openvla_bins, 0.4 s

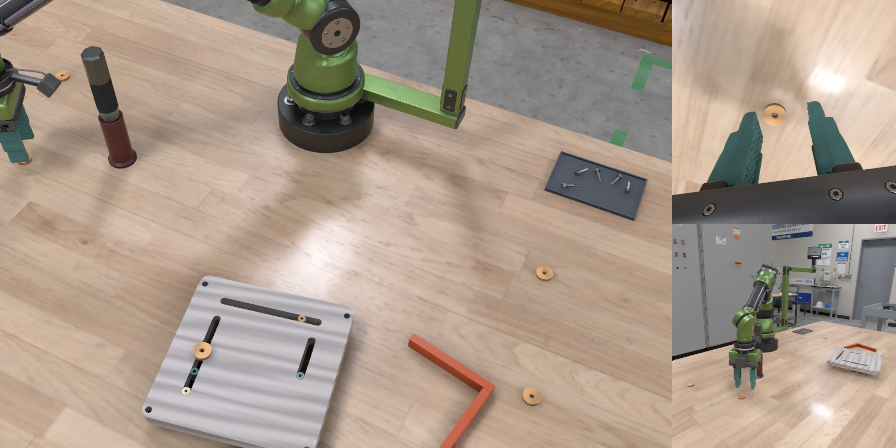R -517 -131 1280, 0 64 77, 10 77 -63, 42. Camera 957, 1 -64 -77

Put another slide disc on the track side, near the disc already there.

121 128 140 128 133 132 115
